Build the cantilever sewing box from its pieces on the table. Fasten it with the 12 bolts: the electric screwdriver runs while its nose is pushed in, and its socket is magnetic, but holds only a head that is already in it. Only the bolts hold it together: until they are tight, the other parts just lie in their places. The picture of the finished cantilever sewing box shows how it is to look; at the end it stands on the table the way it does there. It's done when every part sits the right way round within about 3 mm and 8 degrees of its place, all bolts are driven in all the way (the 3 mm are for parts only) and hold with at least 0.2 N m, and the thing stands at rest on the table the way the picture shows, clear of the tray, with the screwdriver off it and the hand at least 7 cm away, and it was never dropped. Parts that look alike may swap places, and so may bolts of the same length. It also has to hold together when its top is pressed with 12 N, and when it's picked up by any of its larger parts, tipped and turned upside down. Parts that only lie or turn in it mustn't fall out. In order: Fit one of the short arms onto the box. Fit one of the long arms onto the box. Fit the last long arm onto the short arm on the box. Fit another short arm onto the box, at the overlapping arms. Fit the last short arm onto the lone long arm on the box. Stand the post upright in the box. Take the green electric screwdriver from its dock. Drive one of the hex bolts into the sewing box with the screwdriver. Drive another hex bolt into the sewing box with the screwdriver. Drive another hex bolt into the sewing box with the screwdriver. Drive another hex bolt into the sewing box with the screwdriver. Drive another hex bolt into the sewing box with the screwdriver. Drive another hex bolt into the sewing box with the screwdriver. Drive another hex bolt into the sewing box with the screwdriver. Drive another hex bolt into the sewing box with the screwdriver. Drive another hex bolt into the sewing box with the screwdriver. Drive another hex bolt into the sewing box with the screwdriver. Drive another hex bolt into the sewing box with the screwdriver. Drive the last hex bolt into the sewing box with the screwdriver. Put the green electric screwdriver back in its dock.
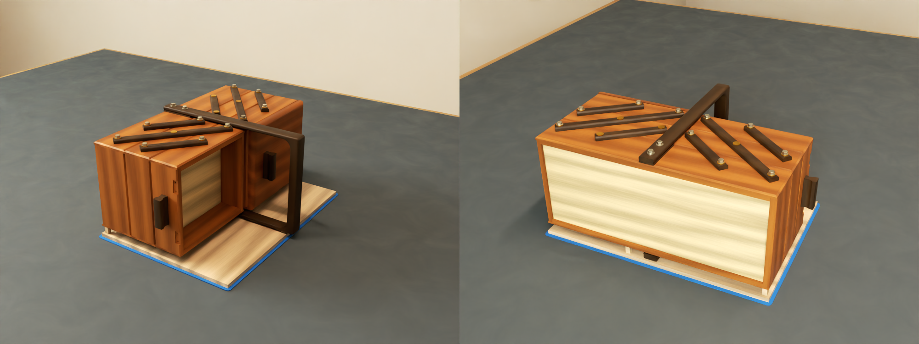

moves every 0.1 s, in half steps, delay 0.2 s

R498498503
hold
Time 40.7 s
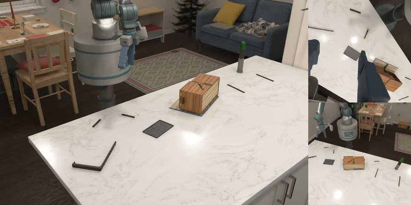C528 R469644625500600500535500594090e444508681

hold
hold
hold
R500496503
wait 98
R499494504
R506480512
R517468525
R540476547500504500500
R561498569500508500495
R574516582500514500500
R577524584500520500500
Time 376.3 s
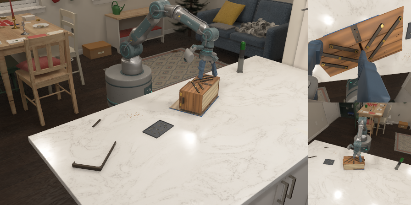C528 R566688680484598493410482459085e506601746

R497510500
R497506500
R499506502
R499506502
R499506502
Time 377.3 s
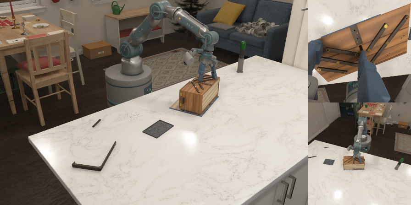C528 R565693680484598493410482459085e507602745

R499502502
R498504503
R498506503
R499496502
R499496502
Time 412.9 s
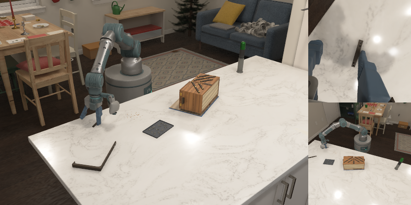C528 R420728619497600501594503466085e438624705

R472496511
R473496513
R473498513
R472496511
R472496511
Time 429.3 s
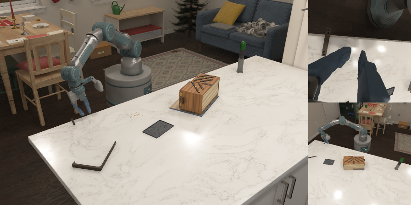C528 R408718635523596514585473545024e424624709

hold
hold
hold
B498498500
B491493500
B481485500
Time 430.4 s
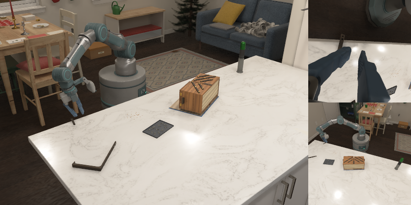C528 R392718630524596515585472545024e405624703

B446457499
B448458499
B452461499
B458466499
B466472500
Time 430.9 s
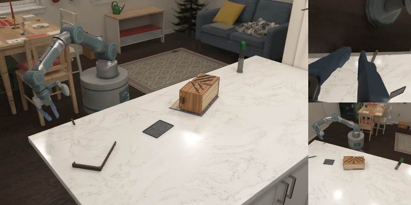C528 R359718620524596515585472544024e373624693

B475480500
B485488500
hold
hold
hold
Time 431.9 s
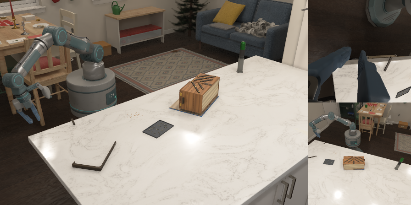C528 R343718614524596515585472544024e360624688

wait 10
R516496509501500498500
R534494518503498492500
R554492527507496483500
R567490534513494475500
R578490540518490469500
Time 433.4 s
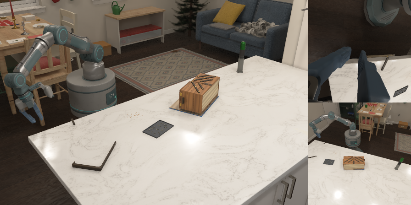C528 R349717617528594517583467545024e361622689

R586492545520488463500
R587494547522490459500
R587496547524490461500
R578504542519492467500
R567512537516492475500
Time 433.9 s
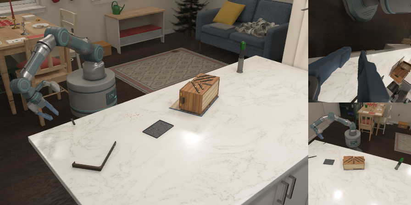C528 R369716628552577536565437543024e363626686

R543520526510496483500
R522530514506498492500
R505522506
hold
R499498502
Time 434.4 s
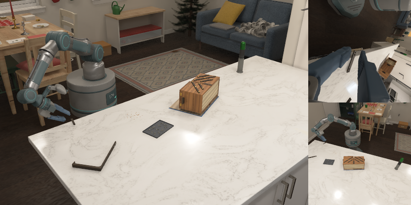C528 R379722633560567544555426539024e364631683

R499498502
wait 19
R505502506
R515510511
R524518515498500499500
R527524520
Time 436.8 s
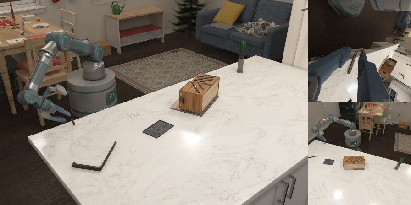C528 R380722633560567544555426539024e365630683

R525524521
R520520517500500500496
R510510510
R504502505
hold
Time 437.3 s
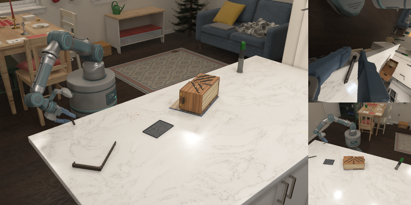C528 R386728637560567543554426539022e367629683

R500498503500500500497
hold
R499498502500500500497
hold
hold
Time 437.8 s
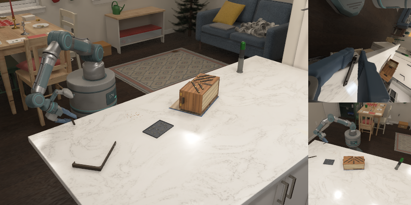C528 R386729637560567544554426539012e367629683

R500496503500500500497
R500496503500500500495
hold
R499498502
R499498502500500500497
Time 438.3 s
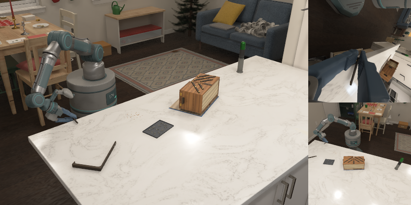C528 R386728637560567544554426539006e367629683

hold
hold
hold
hold
hold
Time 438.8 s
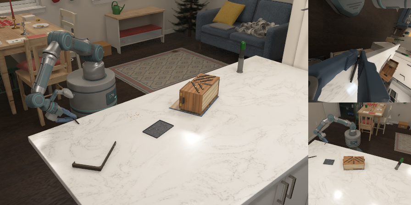C528 R386729637560567544554426539005e367629683

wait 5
R499500502491498508500
R497500500484496518500
R496500499479494529500
R494502498475492534500
R494502498470492538500
R492502497469492539500
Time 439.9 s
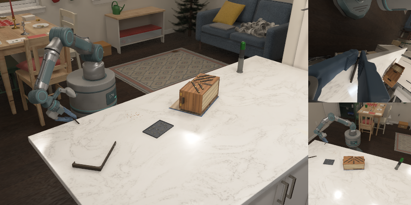C528 R385729637549579537562439548005e372620688

R492500497469492539500
R492500497467490538500
R492498497467490538500
R492498497467492538500
R491498496466492537500
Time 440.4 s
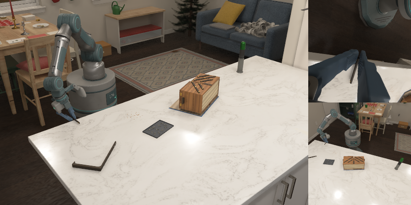C528 R384731636517597515572477566005e383604699

R491500496466492537500
R492498497467492535500
R494498495466492532500
R494498495469492529500
R495498496472492524500
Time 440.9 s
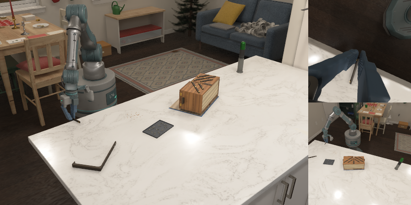C528 R382731634486598485568520571005e392596708

R497500498475494524500
R497500498476496522500
R495500496476496522500
R495500496476494522500
R494500495476494522500
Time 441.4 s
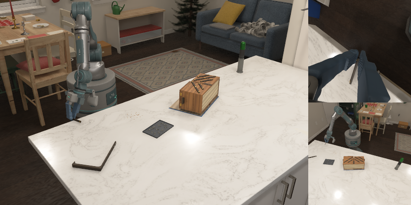C528 R381731633468586462556550566005e397595709

R495500496476494519500
R495500496482496514500
R496500499492498507503
hold
hold
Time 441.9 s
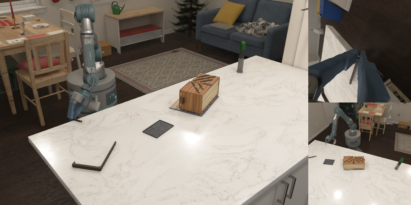C528 R381730632458572444544570556005e401598707

hold
hold
hold
R499498502
hold
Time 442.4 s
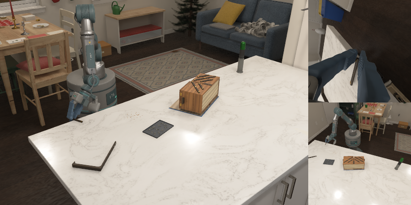C528 R381731631458572445544570557008e401598706

hold
hold
hold
hold
hold
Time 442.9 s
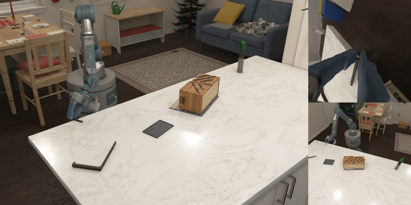C528 R380731631457572445544570557008e401598706

hold
hold
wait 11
R500496503500500500520
R506492509
R513486517
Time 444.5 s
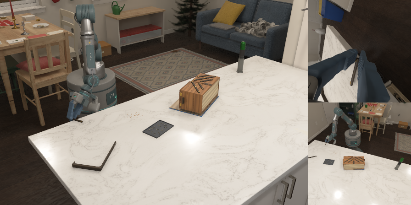C528 R380731631457572445544570557008e401598706

R518478523
R521470525
R523464529
R522462531
R515458521498504499500
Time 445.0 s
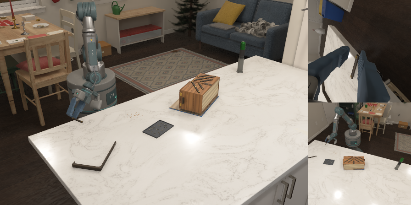C528 R385727636457572445544570557028e404594713

R506456509497508498540
R501460498496518492540
R500470497495528486540
R502476494495540479540
R504476491495548474520
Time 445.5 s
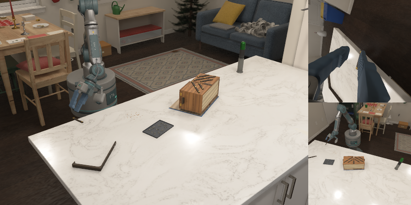C528 R387717639455572447551569551050e404589721

R509480487495550469500
R512486484496550468500
R513494482498550466500
R513498482499550464500
R515502483501548461500
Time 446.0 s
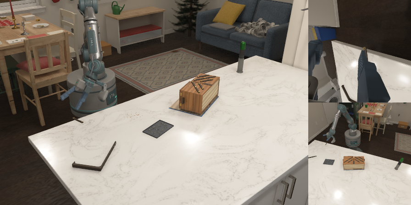C528 R390713635456582463582554521085e403589720

R517502483501548458500
R517502480501546458500
R519502481501546458500
R519504481502544457500
R519504481502544457500
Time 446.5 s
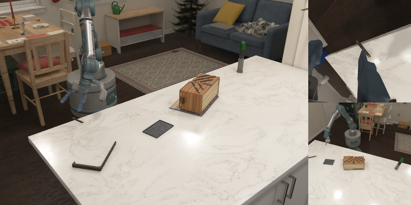C528 R394714630474594479596523482085e399592715

R517506480502542457500
R516508482502540457500
R515508483501534461500
R513508485501528468500
R513520489502520477500
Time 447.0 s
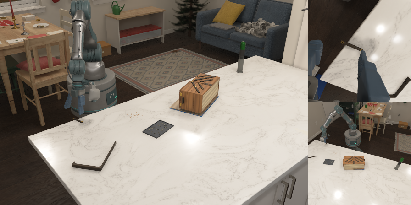C528 R398716625504599486584489447085e392595710

R508532493502512487500
R504528498
hold
R500498503
hold
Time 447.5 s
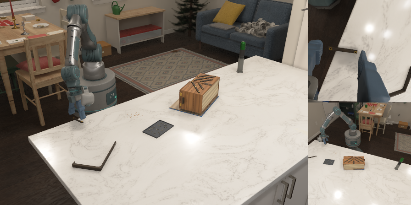C528 R401722622516598486575479437085e391598705

hold
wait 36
R498500503500498497500
R498502503498496496500
R498504503498496496500
R499504504496496495500
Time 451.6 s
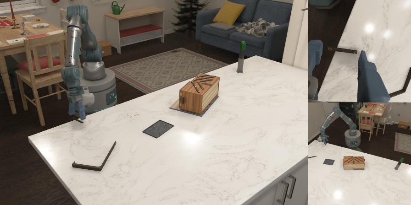C528 R401722622517598486575478438085e390599705

R499504504496496495500
R499504504496494495500
R499504504
R499506504
R499506502
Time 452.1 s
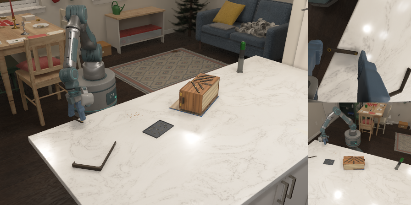C528 R401724623521596485577474442085e389599704

R498506499
R498506499
R499506502
R499506504
R498504503
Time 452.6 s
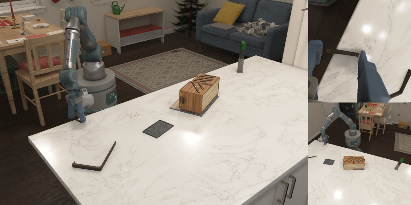C528 R401726622521596485577474442085e389600703

R499504502
R499504502
hold
R500504503
R500506503
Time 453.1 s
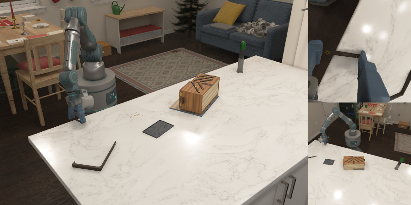C528 R401728623521596484577474442085e389600703

R499498502
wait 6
R500498503
R506496499
R511496495
R513496492
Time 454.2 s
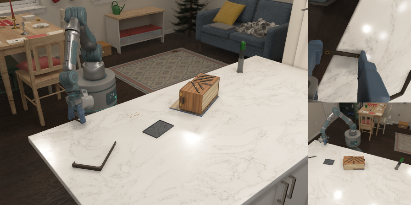C528 R401728623521596484577474442085e389601702

R513496492
R513494492
R512494491
R501494498502500504500
R492496507506500509503
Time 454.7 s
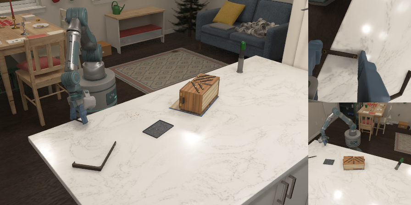C528 R404727620521597485577474442086e391602701

hold
R496498505502500504495
hold
hold
hold
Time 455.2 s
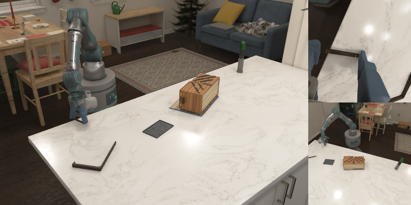C528 R403727621517598488578479441088e392602701

R499496502498500499496
hold
R499496502500500500495
hold
R500498503500500500495
